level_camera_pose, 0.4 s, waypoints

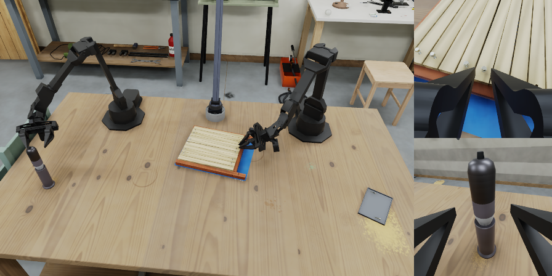R -666 840 895, 24 26 -94, -97 0 -25, 60. L 152 952 1020, -77 64 4, 5 1 100, 17. Camera 1005, 0 66 75, 100 0 0
R334710474524526406403500475060 L538738505423564504505501600017

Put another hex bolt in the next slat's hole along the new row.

L545729501421561506493481598017
